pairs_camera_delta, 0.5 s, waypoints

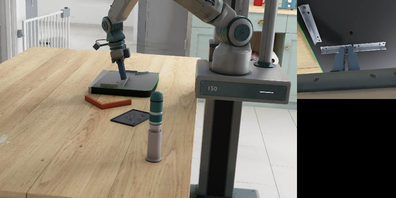R -105 -94 2070, 19 95 26, 11 -29 95, 6. Base. Camera 581, 4 -96 -29

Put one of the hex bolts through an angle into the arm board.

position x=-2 y=+8 z=+3 rotation rx=+0.0 ry=+0.0 rz=-0.1 grip=-6 | base forward=+0 left=+0 turn_left=+0.0
